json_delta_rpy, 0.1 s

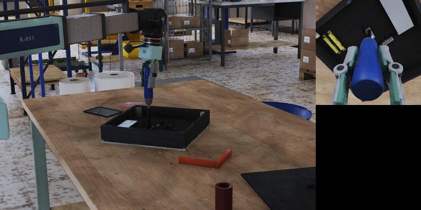R 679 293 201, -14 -4 -99, -25 97 0, 31. Base. Camera 16 -1396 583, 37 90 -25, 92 -39 -2

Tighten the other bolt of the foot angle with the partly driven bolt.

{"arm": {"position": {"x": -0.1, "y": 1.0, "z": 0.0}, "grip": 0.22}}
